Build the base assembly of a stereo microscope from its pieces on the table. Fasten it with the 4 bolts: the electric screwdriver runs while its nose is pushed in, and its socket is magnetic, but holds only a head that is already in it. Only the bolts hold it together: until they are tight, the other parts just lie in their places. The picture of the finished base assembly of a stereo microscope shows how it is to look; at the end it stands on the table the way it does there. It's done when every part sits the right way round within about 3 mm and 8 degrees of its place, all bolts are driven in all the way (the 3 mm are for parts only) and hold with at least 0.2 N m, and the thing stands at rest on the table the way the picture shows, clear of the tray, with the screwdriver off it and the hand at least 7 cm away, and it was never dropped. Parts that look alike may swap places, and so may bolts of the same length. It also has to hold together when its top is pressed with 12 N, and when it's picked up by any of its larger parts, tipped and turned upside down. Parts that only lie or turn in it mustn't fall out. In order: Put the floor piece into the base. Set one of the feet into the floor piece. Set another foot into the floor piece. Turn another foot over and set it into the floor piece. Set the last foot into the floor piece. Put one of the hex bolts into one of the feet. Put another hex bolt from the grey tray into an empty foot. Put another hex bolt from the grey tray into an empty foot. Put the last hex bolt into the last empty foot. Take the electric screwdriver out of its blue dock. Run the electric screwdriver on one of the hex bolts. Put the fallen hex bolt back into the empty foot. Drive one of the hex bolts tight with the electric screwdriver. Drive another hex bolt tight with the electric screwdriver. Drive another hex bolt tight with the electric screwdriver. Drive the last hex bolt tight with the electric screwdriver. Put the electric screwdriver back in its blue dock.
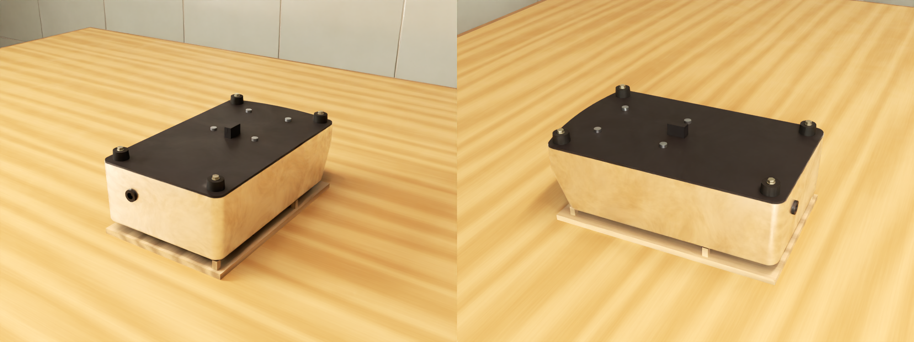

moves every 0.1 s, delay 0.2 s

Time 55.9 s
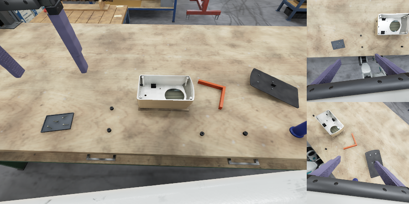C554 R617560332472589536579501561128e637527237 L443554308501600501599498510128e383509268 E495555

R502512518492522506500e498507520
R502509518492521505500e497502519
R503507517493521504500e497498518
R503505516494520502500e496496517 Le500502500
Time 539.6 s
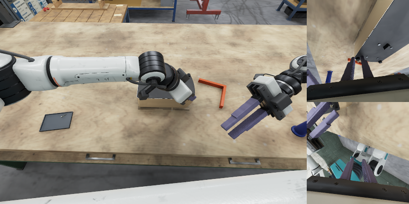C554 R557597293427550453568562461031e634536259 L538605334556577530453499588022e427546298 E495555

L482482496500499500500
L472484495500499500504
L461489496501499499500
L453494497500498499500e456494483
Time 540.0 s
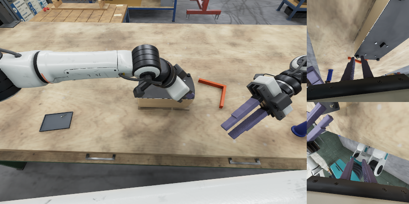C554 R557597293427550453568562461031e634536259 L534599333556577531453499588022e422543298 E495555

L450497496500497499500
L449498496
L449500496500498500500
L449498496500497500500
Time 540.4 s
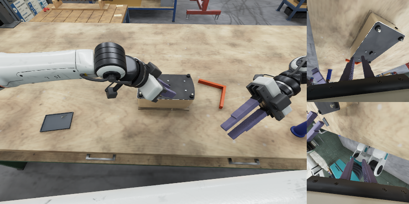C554 R557598293427550453568562461031e634536260 L514596331556576534450499586026e404541291 E495555

L449499496e461493465
Re500503499 L449500496500498499500
L449503497500497499500
L450505496
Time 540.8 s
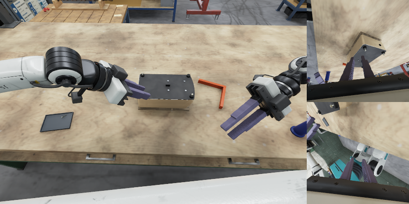C554 R557598293427550453568562461031e634536260 L492596330555575536447498585026e385540276 E495555

L450505497500498500500
L450507496500497499500
L449510496500497499500
L449511497500498499500
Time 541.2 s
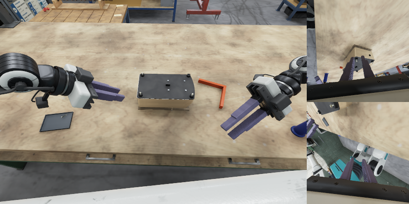C554 R557597293427550453568562461031e634537259 L469597328555574539444498583026e372539258 E495555

L450512497500498499500
L451513497501498500500
L452513497501498500500
L452514496500497499500
